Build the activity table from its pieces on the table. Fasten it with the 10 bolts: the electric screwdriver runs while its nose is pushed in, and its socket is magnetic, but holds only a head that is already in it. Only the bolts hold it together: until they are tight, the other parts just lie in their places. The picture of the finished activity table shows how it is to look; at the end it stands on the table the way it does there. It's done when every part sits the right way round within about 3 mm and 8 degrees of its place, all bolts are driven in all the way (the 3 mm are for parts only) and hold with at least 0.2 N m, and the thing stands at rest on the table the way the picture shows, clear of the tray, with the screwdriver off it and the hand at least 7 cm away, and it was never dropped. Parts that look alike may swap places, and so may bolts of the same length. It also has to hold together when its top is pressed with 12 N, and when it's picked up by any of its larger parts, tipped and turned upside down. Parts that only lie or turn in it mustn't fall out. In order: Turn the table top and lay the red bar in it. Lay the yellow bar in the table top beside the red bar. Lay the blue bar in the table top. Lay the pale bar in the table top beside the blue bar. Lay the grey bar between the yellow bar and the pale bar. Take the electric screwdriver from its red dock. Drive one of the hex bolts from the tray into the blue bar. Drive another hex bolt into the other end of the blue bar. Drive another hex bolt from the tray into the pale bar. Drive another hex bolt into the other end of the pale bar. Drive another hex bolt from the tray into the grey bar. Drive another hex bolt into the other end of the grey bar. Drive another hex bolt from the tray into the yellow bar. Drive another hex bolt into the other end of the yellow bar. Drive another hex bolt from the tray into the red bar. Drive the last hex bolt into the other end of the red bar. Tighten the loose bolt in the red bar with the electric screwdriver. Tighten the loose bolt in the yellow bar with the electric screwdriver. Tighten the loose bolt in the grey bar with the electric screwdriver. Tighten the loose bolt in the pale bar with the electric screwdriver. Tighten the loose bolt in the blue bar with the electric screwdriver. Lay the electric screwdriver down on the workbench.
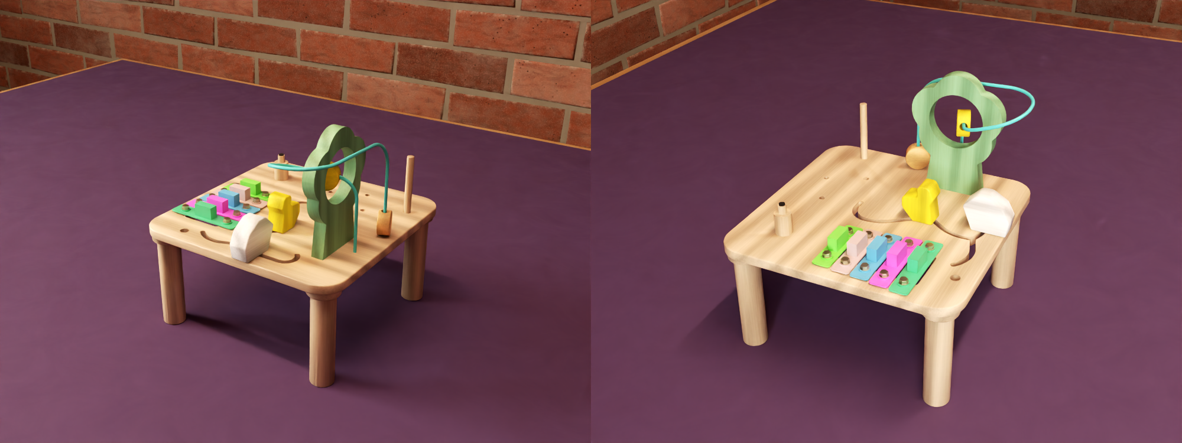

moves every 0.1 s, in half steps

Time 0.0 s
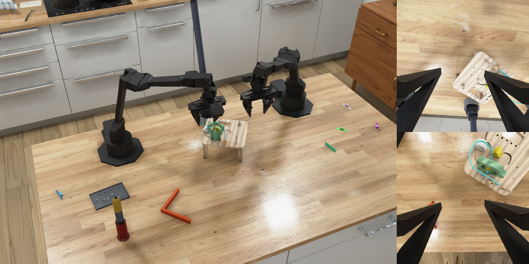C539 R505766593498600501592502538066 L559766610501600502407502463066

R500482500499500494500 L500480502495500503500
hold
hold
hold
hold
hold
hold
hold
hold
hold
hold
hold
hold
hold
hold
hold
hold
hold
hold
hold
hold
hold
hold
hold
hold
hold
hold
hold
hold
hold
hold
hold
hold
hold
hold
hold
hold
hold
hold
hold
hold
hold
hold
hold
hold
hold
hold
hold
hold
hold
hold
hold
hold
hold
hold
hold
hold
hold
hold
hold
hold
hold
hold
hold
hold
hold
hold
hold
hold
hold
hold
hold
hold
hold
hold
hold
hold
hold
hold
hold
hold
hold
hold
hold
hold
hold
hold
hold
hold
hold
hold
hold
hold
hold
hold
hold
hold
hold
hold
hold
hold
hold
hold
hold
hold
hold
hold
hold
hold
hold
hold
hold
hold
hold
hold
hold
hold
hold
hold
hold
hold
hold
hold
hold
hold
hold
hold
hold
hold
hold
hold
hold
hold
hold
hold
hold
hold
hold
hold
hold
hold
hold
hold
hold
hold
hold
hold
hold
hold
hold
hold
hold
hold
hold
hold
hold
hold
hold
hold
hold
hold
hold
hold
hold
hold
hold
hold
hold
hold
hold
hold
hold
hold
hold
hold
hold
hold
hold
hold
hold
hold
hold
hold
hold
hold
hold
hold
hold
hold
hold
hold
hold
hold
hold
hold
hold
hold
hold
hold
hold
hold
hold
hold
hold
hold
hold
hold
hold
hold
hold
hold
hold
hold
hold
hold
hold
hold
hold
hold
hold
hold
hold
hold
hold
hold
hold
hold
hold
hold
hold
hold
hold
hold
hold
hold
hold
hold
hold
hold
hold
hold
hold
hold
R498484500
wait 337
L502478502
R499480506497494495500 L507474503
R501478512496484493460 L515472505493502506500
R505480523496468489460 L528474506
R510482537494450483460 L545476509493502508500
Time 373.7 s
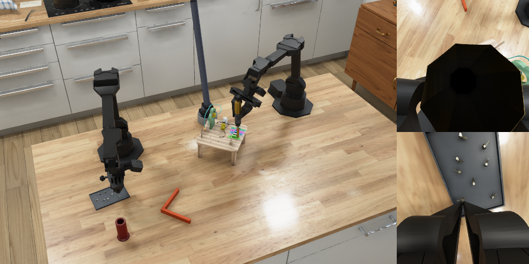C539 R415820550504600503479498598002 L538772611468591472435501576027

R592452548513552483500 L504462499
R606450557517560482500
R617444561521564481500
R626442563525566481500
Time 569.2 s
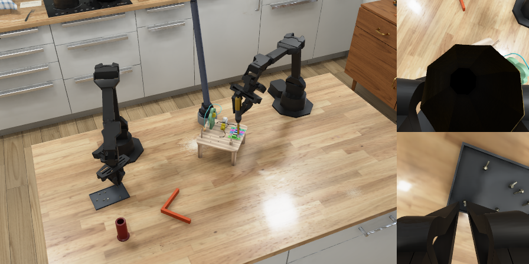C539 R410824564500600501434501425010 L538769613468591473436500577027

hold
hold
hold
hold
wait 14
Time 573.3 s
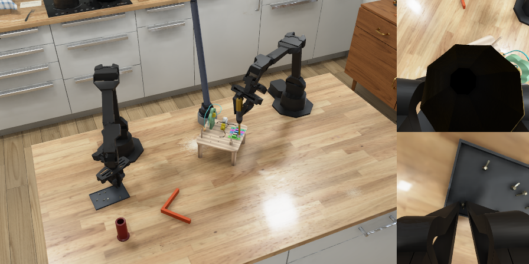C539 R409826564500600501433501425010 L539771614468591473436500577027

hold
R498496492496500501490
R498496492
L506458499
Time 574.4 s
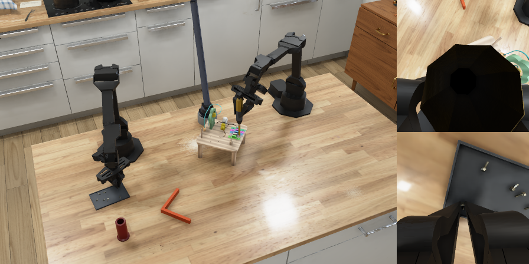C539 R409826563500600501433501425006 L539772614468591473436500577027

R509494476 L502464498
R508494480
R505494485498500498514
R503494487498500498504
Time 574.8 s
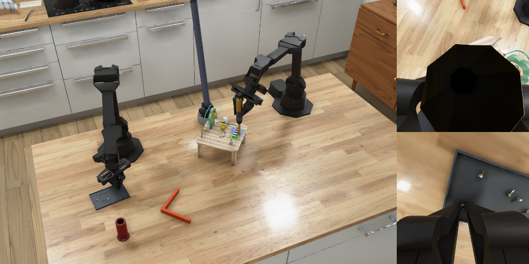C539 R410827561500600501433501425008 L539772614468591473436500577027

hold
R503488485
R503480483
R499476488
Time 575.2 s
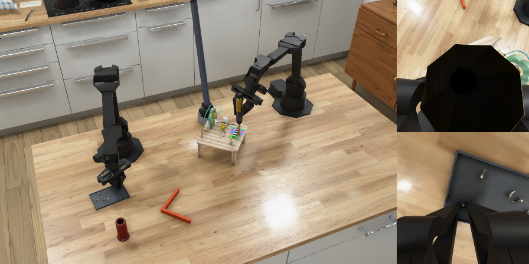C539 R410826561500600502433502426010 L539772614468591473436500577027

R495478497
R490478500
R486480503
R487486507
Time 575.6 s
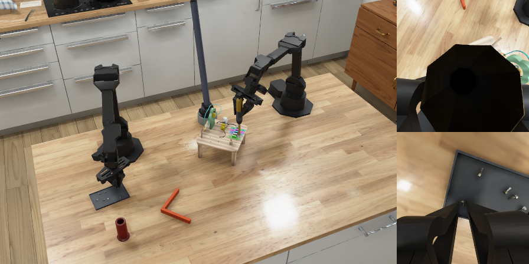C539 R409824562500600501434501425010 L539772614468591473436500577027

hold
hold
R498492498
hold
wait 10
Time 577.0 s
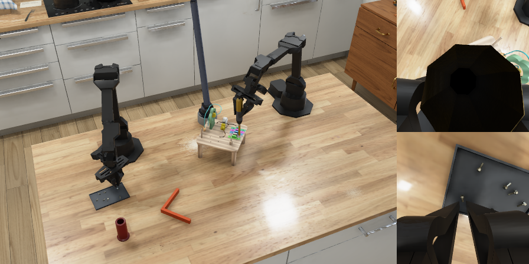C539 R409824563500600501433501425010 L539772614468591473436500577027

hold
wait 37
R497496496496500501503
R498504498 L502462500
R498510500496500501496
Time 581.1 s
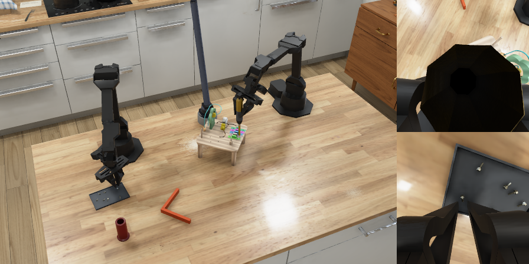C539 R408824562500600501434501425013 L539772614468591473436500577027

R496516501 L502464502
R496516501
R496514501 L502466502
L502466502
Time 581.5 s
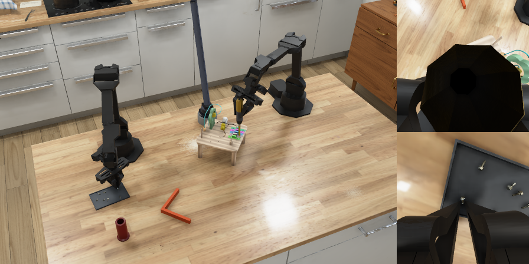C539 R408827563500600500434500425008 L539772614468591473436500577027

R498504498 L502466502
R498502500500500500492 L500466500
L500468500
R498502498
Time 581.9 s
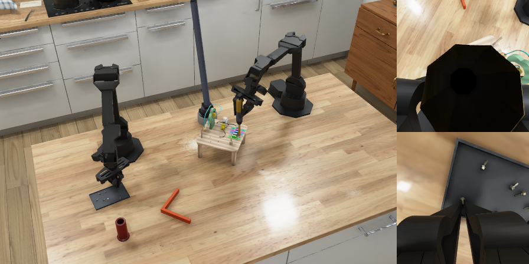C539 R409827563501600500434501425002 L539772614468591473436500577027

hold
hold
hold
hold
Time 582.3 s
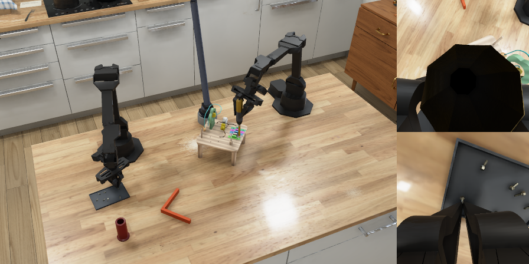C539 R409827563501600500434500425001 L539772614468591473436500577027

hold
hold
hold
hold
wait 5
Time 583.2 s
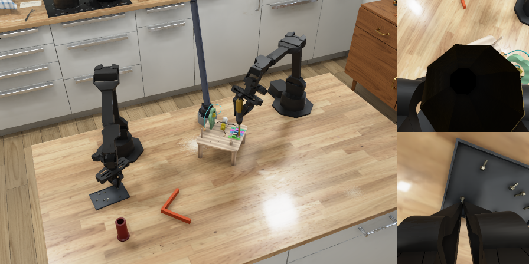C539 R409827563500600500434500425002 L539772614468591473436500577027

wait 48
R497500496
R496490493496500501500
R497478486494500499500
R499466486
R505454485494498499500
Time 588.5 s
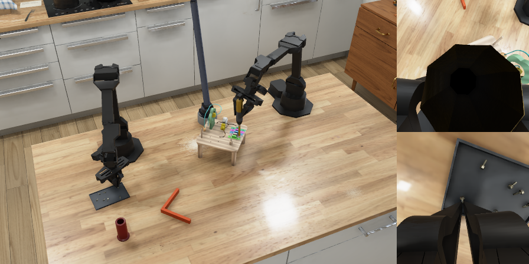C539 R408825563500600500434501425002 L539772614467590472436500577027

R514452487493496497500 L500470498
R525456495495492495500 L500472498
R545466509500484490500
R562472522503474487500
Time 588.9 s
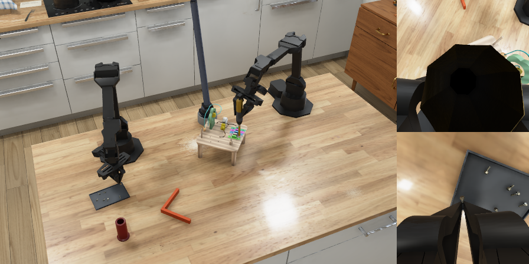C539 R412821565503600502437503422002 L539772614467590472436500577027

R585470527504466481500
R604466529503458477500
R620460534506454472500
R627458539508450468500
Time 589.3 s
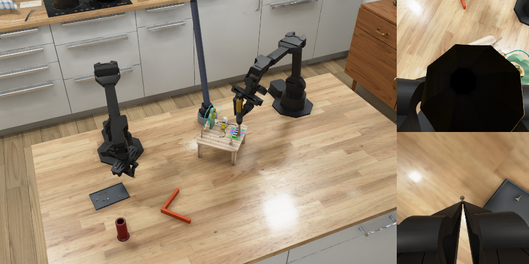C539 R427818571513599509457514411002 L539772614467590472436500577027

R632458544509448465500
R635462549509446465500
R637462551511446463500
R636462553511446463500
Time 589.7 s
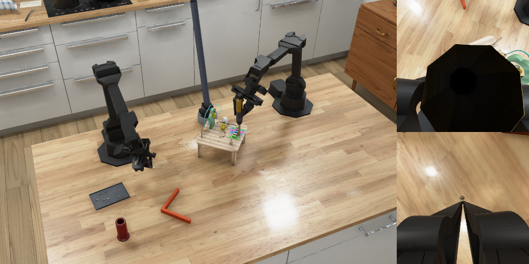C539 R447813580526594522488526404002 L539772614467590472436500577027

R636462553512446461500
R636460555512446461500
R639460557512446459500
R639460559511446457500
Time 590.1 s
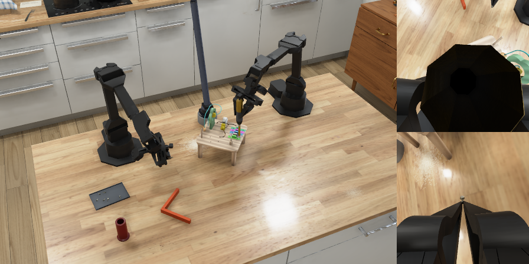C539 R467809590535585538523532408002 L539772614467590472436500577027

R641458556511446455500
R639456557513446454500
R639456557514448452500
R637458559514448452500
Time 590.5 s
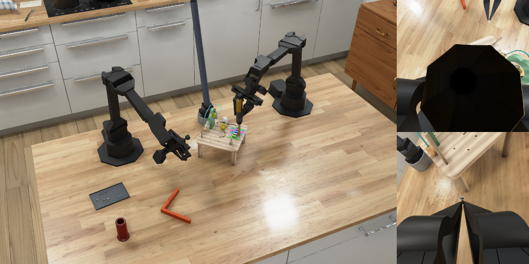C539 R487804599540573556556529422002 L539772614467590472436500577027

R637456559516448450500
R639454559516448448500
R635452557517450447500
R628452557518454449500
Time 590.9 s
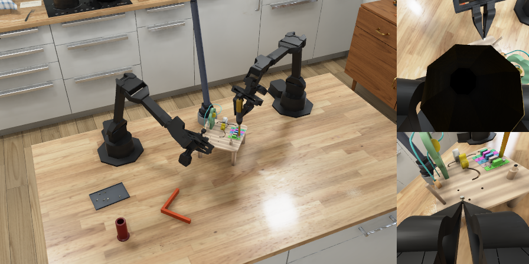C539 R507799608538557573581517444002 L539772614467590472436500577027

R614456554517458454500
R598458547514464458500
R575464535511474467500
R554468523509482476500
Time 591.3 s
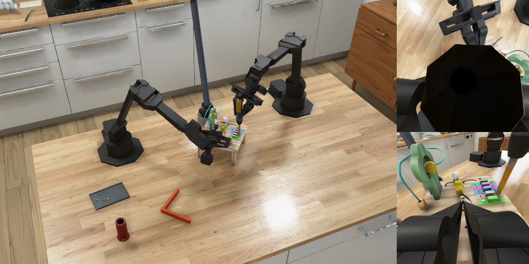C539 R521796615533544584592505461002 L539772614467590472436500577027

R532480514
R518492508
R510500508501498494500
R508504511
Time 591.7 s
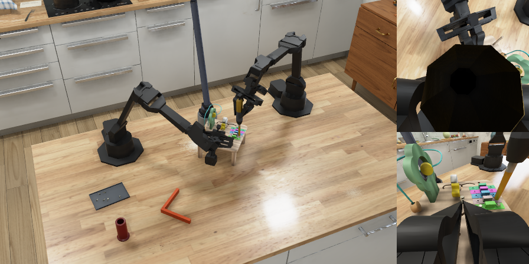C539 R523797616532541585593503464002 L539772614467590472436500577027

R506506511
R505508513
R502506512
hold
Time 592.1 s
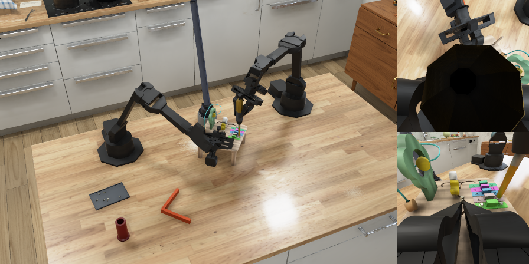C539 R523799617532541585593502464002 L539772614467590472436500577027

hold
R503492505
hold
hold
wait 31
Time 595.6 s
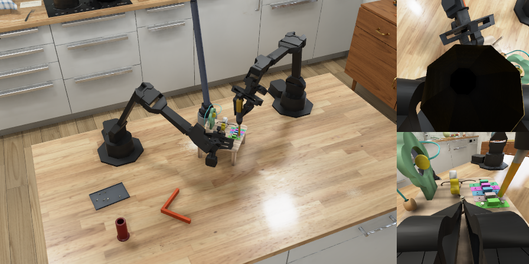C539 R523800618532541585593502464002 L539772614467590472436500577027

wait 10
R503488504
hold
hold
hold
hold
hold
hold
hold
R503490504 L500472500
R502494502 L502472502
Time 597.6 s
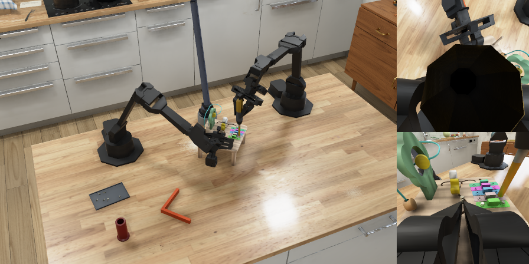C539 R523800618532541585593502464002 L539772614467590472436500577027

R502500502 L505474503
R502502498 L505478503
R499502496 L507486505
R497504496 L507494505
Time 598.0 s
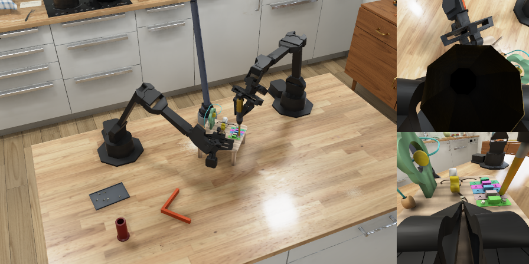C539 R523801618532541586593502464002 L540772614467590471436501577027

R497506495 L509502506
R497506495 L509506506
R497510495 L509510506
L509512506
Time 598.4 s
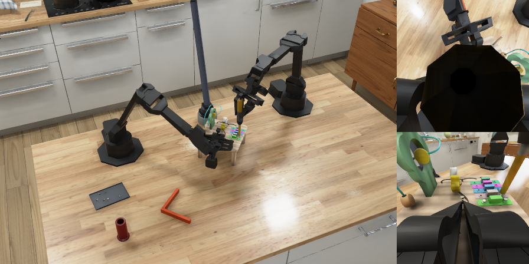C539 R523802618532540586594501465002 L540773615465589470436501577027

L509514506
L509514506
L509516504
L507516505
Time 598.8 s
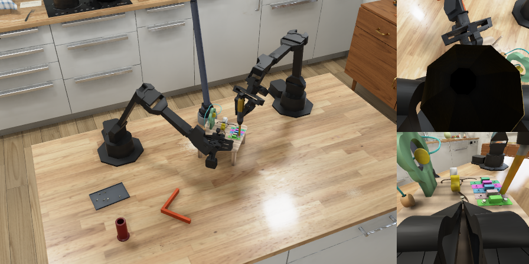C539 R523802618532540586593501464002 L541773616464588468436501577027

L505514503
L500504498
L492494493
L490488490
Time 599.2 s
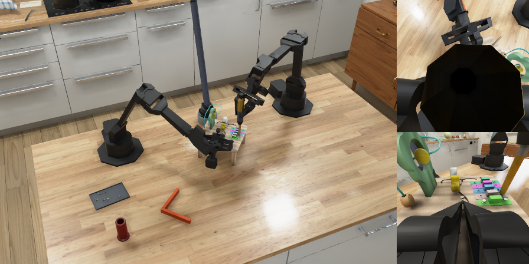C539 R523802618532540586593501464002 L540773615464588469436501577027

L490484490
hold
L494486493
hold
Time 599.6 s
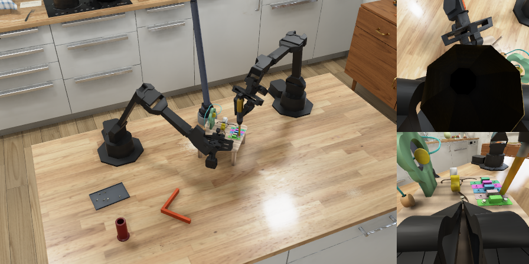C539 R523802618532540586593501464002 L540773615466590471436501577027

hold
hold
hold
hold
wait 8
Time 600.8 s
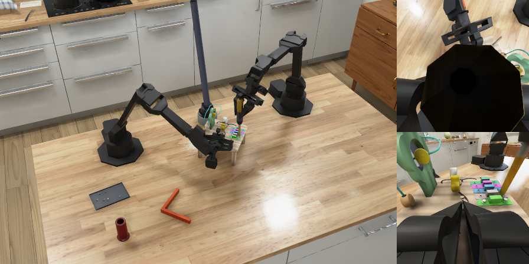C539 R523802618533539586593501464002 L540773615466590471436501577027

hold
hold
hold
hold
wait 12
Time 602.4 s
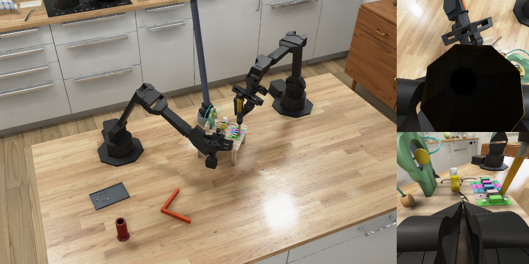C539 R523802618533539586593501464002 L540773615466590471436501577027

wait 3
R497508495 L500486500
R495506497 L504482501
R497506496 L501476496
L498470490
L492460489
L485452489
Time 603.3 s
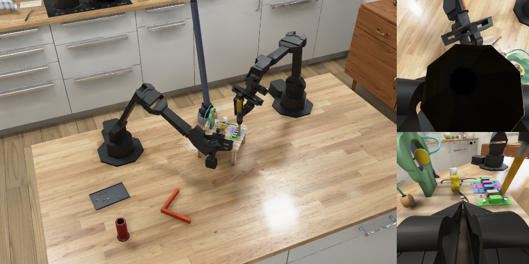C539 R523802618533539586593501464002 L540773614467590472436500577027

L486448493
L489446496
L489458498
R499500496 L489466496
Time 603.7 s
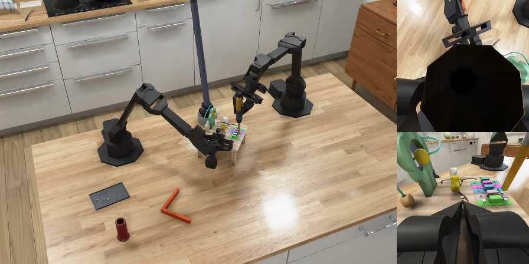C539 R523802618533539586593501464002 L539770614467590472436500577027

R502482498
R506466499500500500500
R507466494505500497500
R508470490511498492500
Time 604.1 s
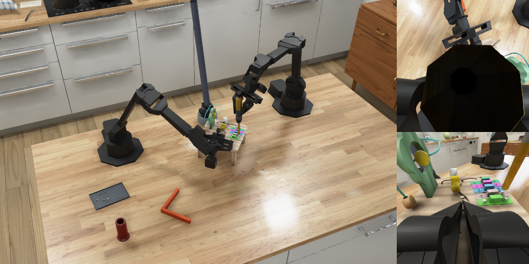C539 R523801618532539586593504464002 L539770613467590472436501577027

R508472488516500488500 L491470498
R507478484520500488500
R507478486522502487500
R508476490520502488500
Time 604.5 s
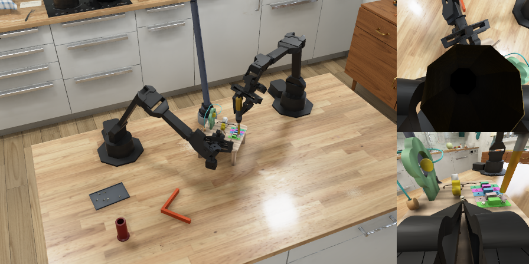C539 R523800617532529590594504465002 L539770613467590472436501577027

R509478492514502489500
R509480494
hold
hold
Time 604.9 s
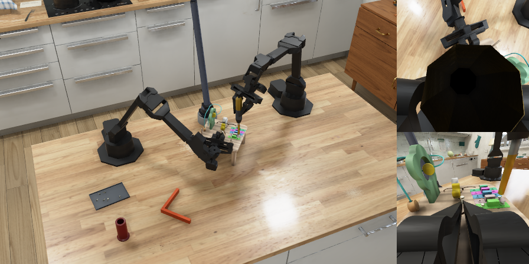C539 R523799617533523592594505465002 L539770613467590472436501577027

hold
hold
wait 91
L495460497495502505500
L497446495493506506500
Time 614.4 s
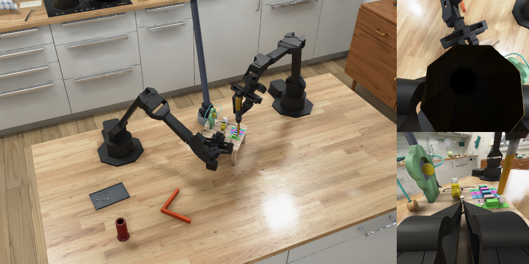C539 R523799617533523591594504465002 L538769613467590472436501577027

L494432493493510506500
L490428492493512508500
L483436495493512508500
L471450500493512508500
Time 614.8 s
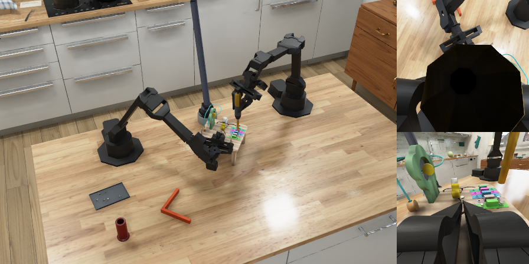C539 R523799617533523591594504465002 L537764613465590474441501580027

L462462502493514508500
L452468504493516508500
L446468505493516508500
L445468501493516508500
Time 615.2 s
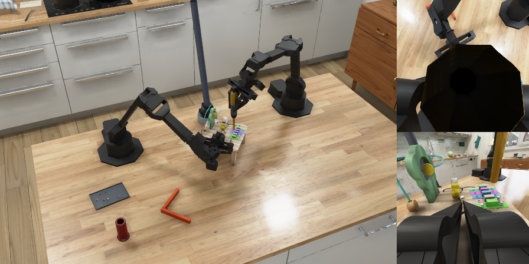C539 R523799617533523591594504465002 L532763613463590476446500584027

L445468499493516508500
L445468499493516508500
L449466501493514508500
L451466502491514508500
